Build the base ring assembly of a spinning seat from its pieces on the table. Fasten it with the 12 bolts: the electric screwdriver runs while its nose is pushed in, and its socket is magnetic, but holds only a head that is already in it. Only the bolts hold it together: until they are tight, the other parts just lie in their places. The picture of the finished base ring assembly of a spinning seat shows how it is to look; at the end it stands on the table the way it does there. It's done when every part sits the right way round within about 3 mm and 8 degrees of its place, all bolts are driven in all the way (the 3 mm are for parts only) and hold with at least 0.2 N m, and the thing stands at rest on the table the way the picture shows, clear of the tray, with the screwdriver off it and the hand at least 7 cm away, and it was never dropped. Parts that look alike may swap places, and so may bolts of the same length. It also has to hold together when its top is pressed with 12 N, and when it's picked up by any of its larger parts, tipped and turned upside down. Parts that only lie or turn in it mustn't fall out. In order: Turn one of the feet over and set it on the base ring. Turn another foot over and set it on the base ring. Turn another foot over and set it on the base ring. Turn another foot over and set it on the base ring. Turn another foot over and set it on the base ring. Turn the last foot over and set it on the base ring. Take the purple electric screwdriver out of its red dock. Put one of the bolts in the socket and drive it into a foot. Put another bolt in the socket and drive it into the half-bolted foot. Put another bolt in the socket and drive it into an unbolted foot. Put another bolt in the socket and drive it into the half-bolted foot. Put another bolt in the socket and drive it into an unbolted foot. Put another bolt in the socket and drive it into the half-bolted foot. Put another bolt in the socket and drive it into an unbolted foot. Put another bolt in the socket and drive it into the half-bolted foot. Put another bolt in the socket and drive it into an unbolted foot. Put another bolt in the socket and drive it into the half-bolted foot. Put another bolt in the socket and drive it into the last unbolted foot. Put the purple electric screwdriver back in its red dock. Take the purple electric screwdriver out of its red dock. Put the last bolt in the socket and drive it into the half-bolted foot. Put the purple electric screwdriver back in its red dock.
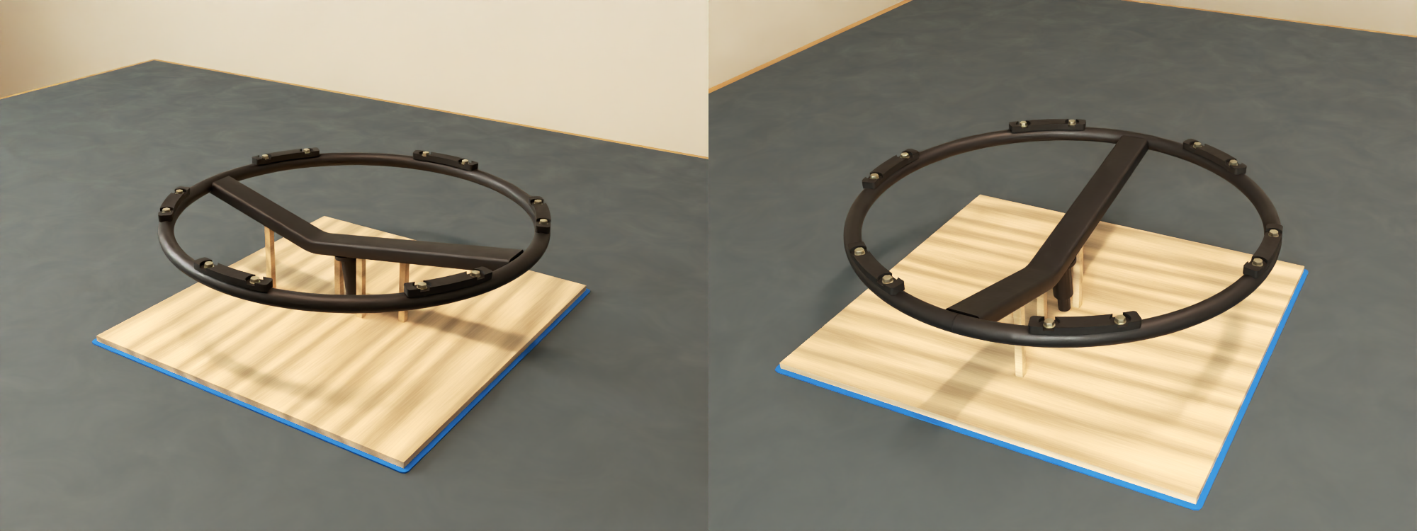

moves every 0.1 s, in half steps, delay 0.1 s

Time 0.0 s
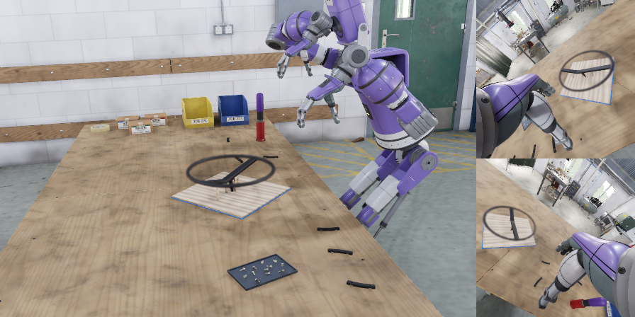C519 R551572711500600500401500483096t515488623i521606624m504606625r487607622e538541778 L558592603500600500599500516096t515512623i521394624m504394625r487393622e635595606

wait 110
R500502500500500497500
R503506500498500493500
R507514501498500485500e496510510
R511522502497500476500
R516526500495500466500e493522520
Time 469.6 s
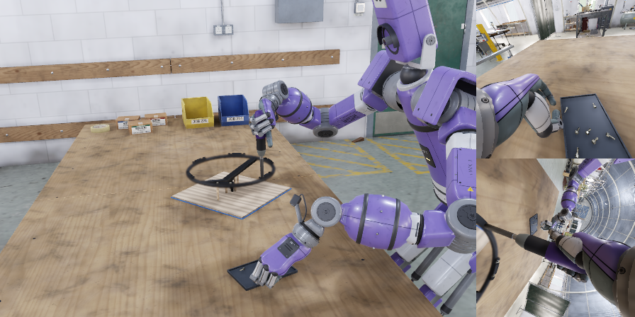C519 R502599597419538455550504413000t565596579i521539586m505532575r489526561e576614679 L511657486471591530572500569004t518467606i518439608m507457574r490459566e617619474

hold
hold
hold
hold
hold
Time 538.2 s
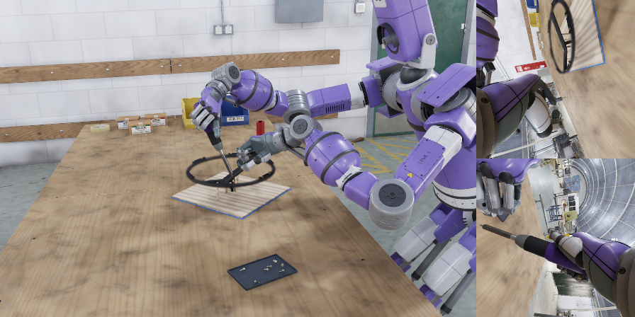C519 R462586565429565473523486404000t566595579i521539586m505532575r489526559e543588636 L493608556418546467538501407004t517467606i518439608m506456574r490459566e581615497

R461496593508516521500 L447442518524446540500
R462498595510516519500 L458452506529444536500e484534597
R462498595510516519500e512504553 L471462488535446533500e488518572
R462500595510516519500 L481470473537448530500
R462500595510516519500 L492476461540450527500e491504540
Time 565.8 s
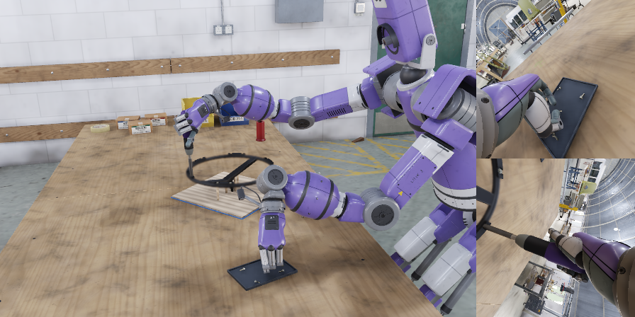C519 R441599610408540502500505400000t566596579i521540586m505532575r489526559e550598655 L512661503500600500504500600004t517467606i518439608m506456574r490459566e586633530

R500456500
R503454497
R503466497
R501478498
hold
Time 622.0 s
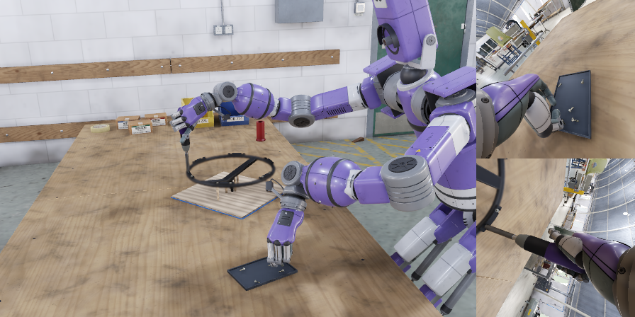C519 R438598622410540518483505402000t566596579i521540586m505532575r489525558e551597657 L520657504500600500542500591004t518467606i518440608m506456574r490459566e586594477

R503494500
hold
hold
R500496500
hold
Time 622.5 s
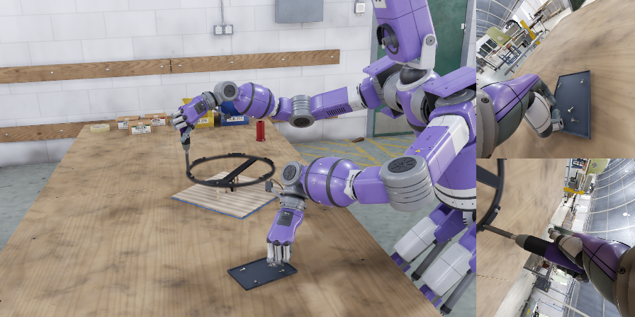C519 R438597622410539518483505402000t566596579i521540586m505532575r489525558e551597658 L520657504500600500542500591004t518467606i518440608m506456574r490459566e586594477

hold
hold
hold
hold
R500502500
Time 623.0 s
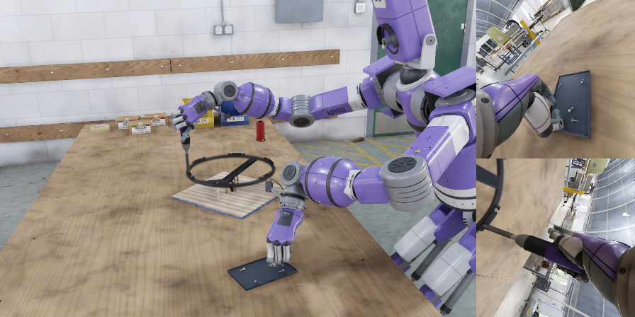C519 R438597622410539518483505402000t566595579i521540586m505532575r489525558e551597658 L520657504500600500542500591004t518467606i518440608m506456574r490459566e586594477

R500504500
R497508500
R496510502
R494514500500500500500
R494516500
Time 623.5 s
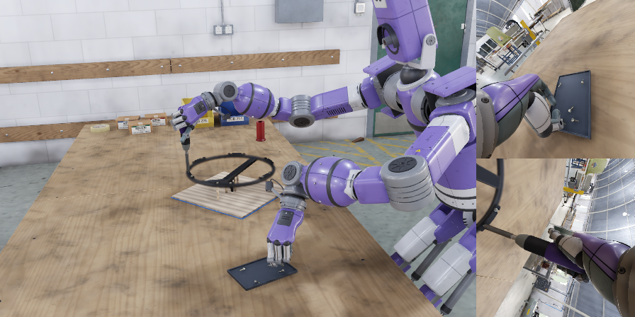C519 R438598622410540518483505402000t566596579i521540586m505532575r489525558e551597657 L520657504500600500542500591004t518467606i518440608m506456574r490459566e586594477

hold
hold
hold
hold
hold
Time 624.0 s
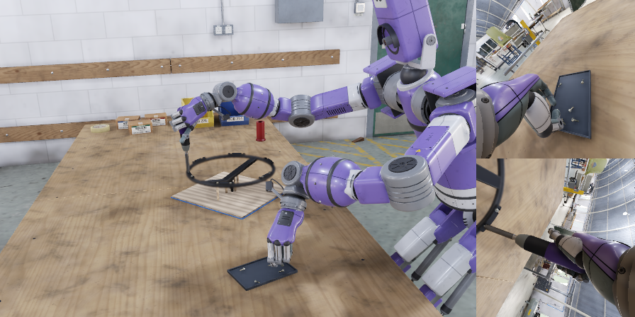C519 R438598622410540518483505402000t566596579i521539586m505532575r489525558e551597657 L520657504500600500542500591004t518467606i518440608m506456574r490459566e586594477

hold
hold
hold
R500512500
hold
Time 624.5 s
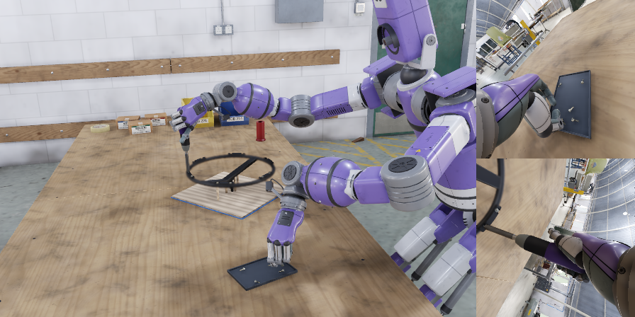C519 R438598622410540518483505402000t566596579i521539586m505532575r489525558e551597657 L520657504500600500542500591004t518467606i518440608m506456574r490459566e586594477

hold
hold
hold
hold
R497514500
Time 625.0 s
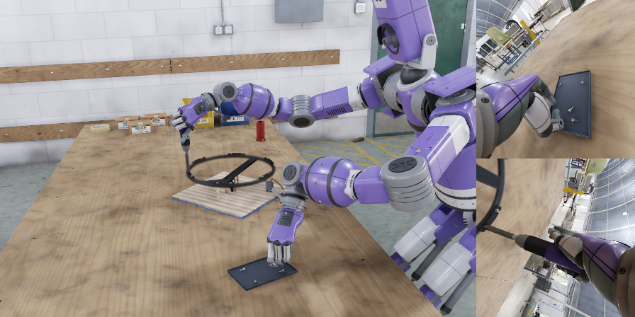C519 R438598622410540518483505402000t566596579i521539586m505532575r489525558e551597657 L520657504500600500542500591004t518467606i518440608m506456574r490459566e586594477

hold
R498514499
hold
hold
Rr500504494
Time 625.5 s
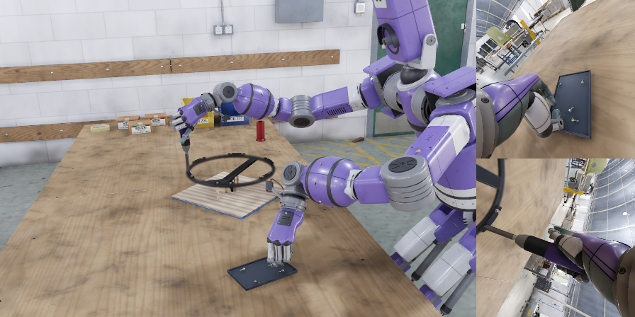C519 R438598622410540518483505402000t566596579i521539586m505532575r489525558e551597657 L520657504500600500542500591004t518467606i518440608m506456574r490459566e586594477

hold
hold
R499512502500500503500
R503510503500500506500
R509506502498500509500
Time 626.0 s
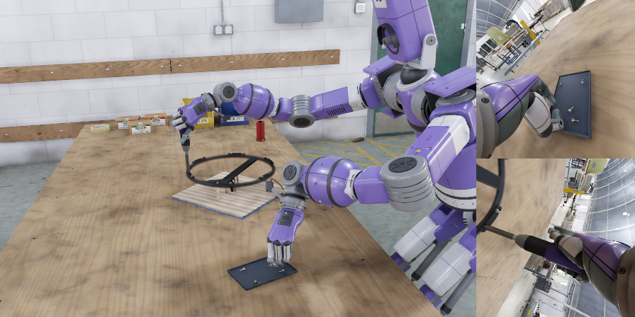C519 R438598622410540517483505402000t566596579i521539586m505532575r489525557e551597658 L520657504500600500542500591004t518467606i518440608m506456574r490459566e586594477

R510506504498500511500
R510508504499500510500
R509508502498500509500
R507508501498500509500
R506510502498500509500
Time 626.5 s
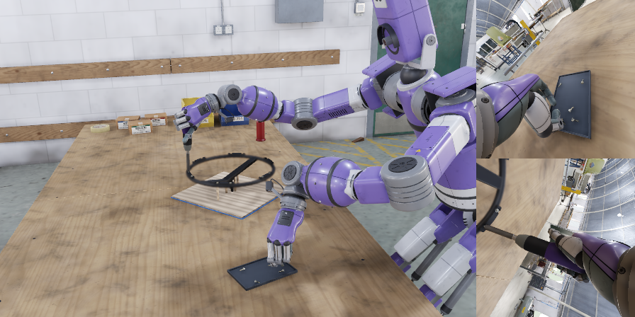C519 R441597623407534517483502401000t566595579i521539586m505532575r489525557e554601661 L520657504500600500542500591004t518467606i518440608m506456574r490459566e586594477

R506510502499500507500
R504510501499500507500
R504510501499500507500
hold
R502510501499500504500
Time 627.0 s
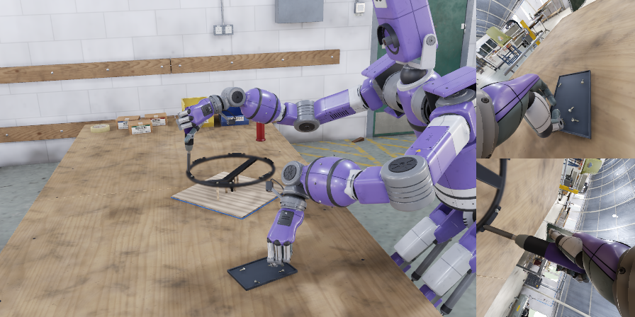C519 R442597623406530516483500401000t566595579i521539586m505532575r489525557e556603663 L520657504500600500542500591004t518467606i518440608m506456574r490459566e586594477

R497512500500500503500
R493512499501500498500
R487512497502502494500
R481512497504502490500
R480512496504500490500
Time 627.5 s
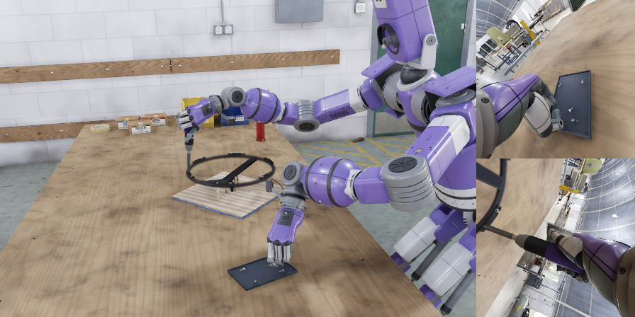C519 R441597623407532517483501402000t566595579i521539586m505532575r489525557e554601661 L520657504500600499542500591004t518467606i518440608m506456574r490459566e586594477

R483512495504500490500
R486512495504500493500
R490512496504500495500
R493512499
hold
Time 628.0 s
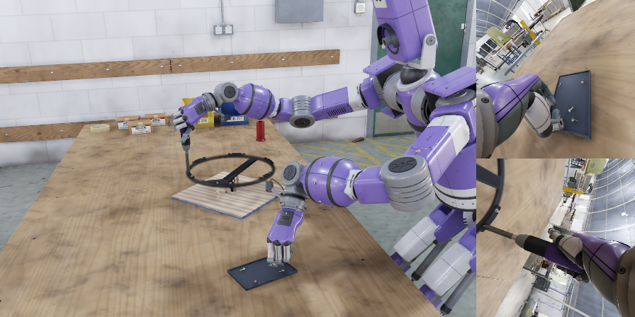C519 R438598622410539517483505402000t566595579i521539586m505532575r489525557e551597658 L520657504500600499542500591004t518467606i518440608m506456574r490459566e586594477

hold
hold
hold
R494510500501500498500
R490512499501500496500
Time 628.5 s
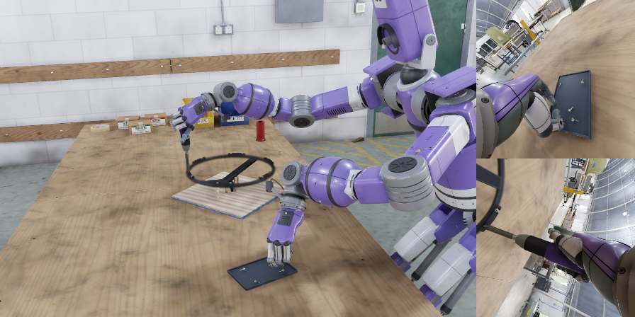C519 R438598622410540518483505402000t566595579i521539586m505532575r489525557e551597657 L520657504500600500542500591004t518467606i518440608m506456574r490459566e586594477

R487512497502500494500
R487514497502500494500
R489512498504500495500
R490512496504500495500
R491512498502500494500
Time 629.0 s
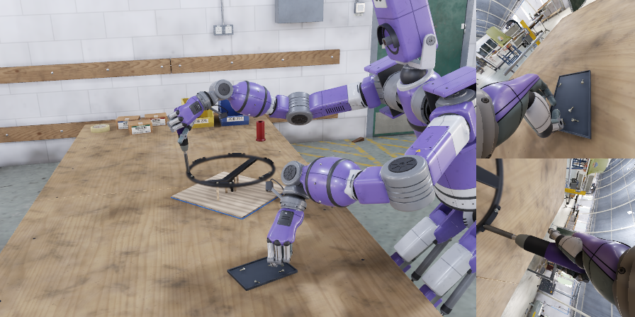C519 R435599621413545518484508402000t566595579i521539586m505532575r489525557e548592653 L520657504500600499542500591004t518467606i518440608m506456574r490459566e586594477

R491514498502500494500
R491514498503500497500r500504494
R493514499503500497500
R494512500503500497500
R493512499
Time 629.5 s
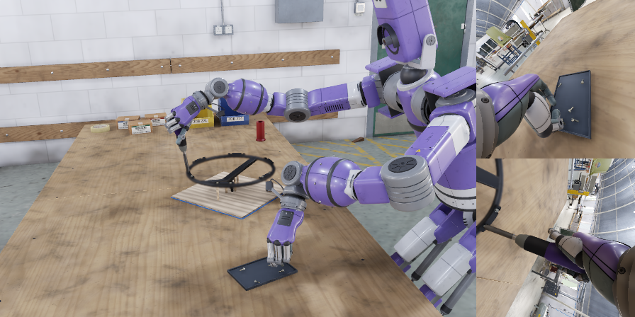C519 R434600621415549519484510402000t566596579i521539586m505532575r489525557e546589650 L520657504500600499542500591004t518467606i518440608m506456574r490459566e586594477

R497512500
R503510503499500504500
R509508505498500509500
R513508506498500511500
R516508506499500513500
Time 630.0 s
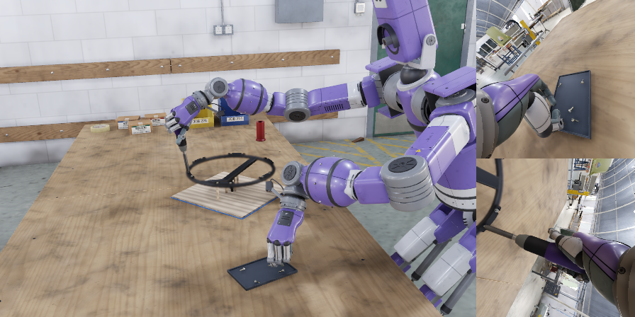C519 R434599621414547518484509402000t566595579i521539586m505532575r489525557e547592652 L520657504500600500542500591004t518467606i518440608m506456574r490459566e586594477

R516508506498500514500
R514508505498500511500
R510510504498500509500
R506510502
R502512501500500503500
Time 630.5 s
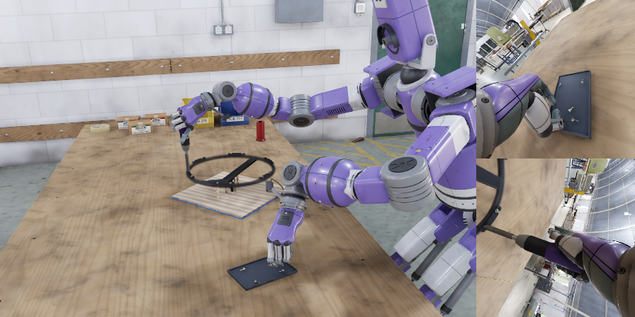C519 R438598622410540518483505402000t566596579i521539586m505532574r489525557e551597657 L520657504500600500542500591004t518467606i518440608m506456574r490459566e586594477

Rr500504494
hold
hold
R500508500
R502498501
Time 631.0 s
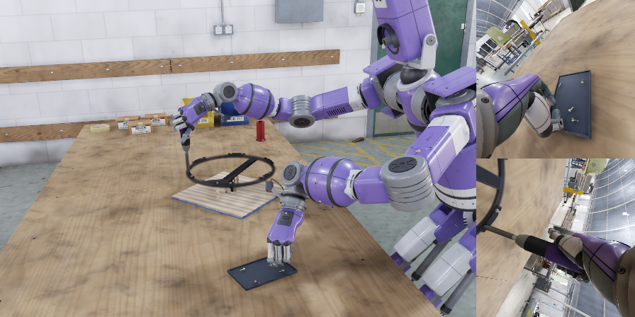C519 R438598622410540517483505402000t566596579i521539586m505532574r489525557e551597657 L520657504500600500542500591004t518467606i518440608m506456574r490459566e586594477

R504492501
R503494503
hold
hold
hold
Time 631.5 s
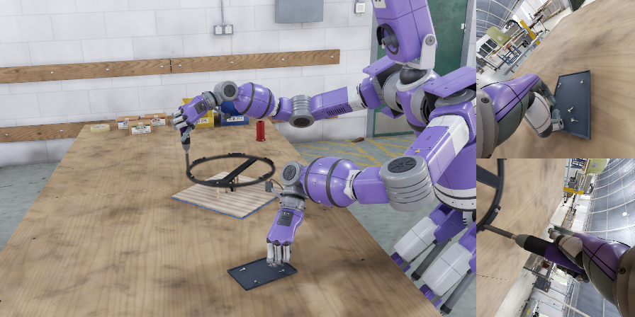C519 R439597622410539518483505402000t566596579i521539586m505532574r489525557e551597658 L520657504500600500542500591004t518467606i518440608m506456574r490459566e586594477

hold
hold
hold
hold
R501500498
